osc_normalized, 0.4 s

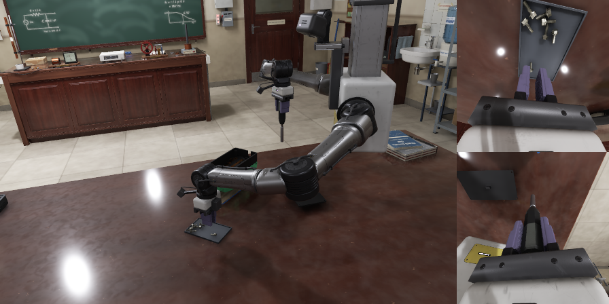R 315 -39 321, 0 1 -100, 55 -83 -1, 29. L 547 452 65, 1 2 -100, -36 -93 -2, 14. Base. Camera 248 1432 779, 19 -89 -41, -98 -19 -6

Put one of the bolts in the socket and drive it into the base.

[0.000, 0.000, 0.000, 0.000, 0.000, 0.000, 0.99, 0.010, 0.013, -0.068, -0.006, 0.003, 0.116, 0.72, 0.000, 0.000, 0.000]
